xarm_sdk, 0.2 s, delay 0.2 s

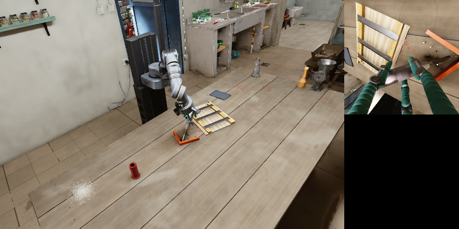R 553 -153 858, -14 41 -90, 73 -58 -37, 52. Base. Camera 1296 -894 1657, -64 51 -58, 67 73 -10
arm.set_servo_cartesian([552.8, -152.6, 858.3, -157.8, -12.5, 46.3])
arm.set_gripper_position(345)
base.move(0.0, 0.0, 0.0)

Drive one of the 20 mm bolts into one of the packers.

arm.set_servo_cartesian([560.5, -157.6, 859.5, -157.8, -12.5, 43.3])
arm.set_gripper_position(83)
